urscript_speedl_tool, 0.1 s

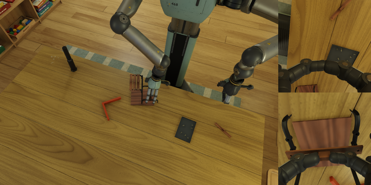R 74 1064 680, -18 98 -2, -2 -2 -100, 13, tips 0 -16 129, 23 78 145, 0 14 129, -23 78 145. L 447 879 524, 0 100 0, -21 0 -98, 0, tips 0 7 128, 23 -81 144, 0 -4 130, -23 -80 144. Base. Camera 1143, 0 85 53, 100 0 0

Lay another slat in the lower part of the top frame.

speedl(in_tool([0.008, -0.012, 0.025, 0.00, 0.00, 0.00]), a=5) # right
rq_move(255) # right
set_thumb([0.000, 0.000, 0.000]) # right
set_index([0.000, 0.000, 0.000]) # right
set_middle([0.000, 0.000, 0.000]) # right
set_ring([0.000, 0.000, 0.000]) # right
speedl(in_tool([0.000, 0.000, 0.000, 0.00, 0.00, 0.00]), a=5) # left
rq_move(255) # left
set_thumb([0.000, 0.000, 0.000]) # left
set_index([0.000, 0.000, 0.000]) # left
set_middle([0.000, 0.000, 0.000]) # left
set_ring([0.000, 0.000, 0.000]) # left
set_base([0.000, 0.000, 0.00])
